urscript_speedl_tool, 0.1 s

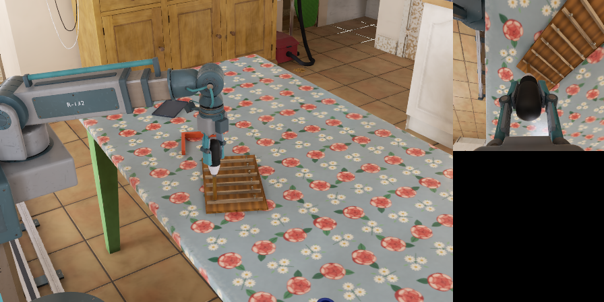R -49 745 1274, 0 100 1, 69 -1 72, 36. Base. Camera 914, -1 50 87, 100 2 0

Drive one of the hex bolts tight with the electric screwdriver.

speedl(in_tool([0.000, 0.000, 0.000, 0.00, 0.00, 0.00]), a=5)
rq_move(201)
set_base([0.000, 0.000, 0.00])
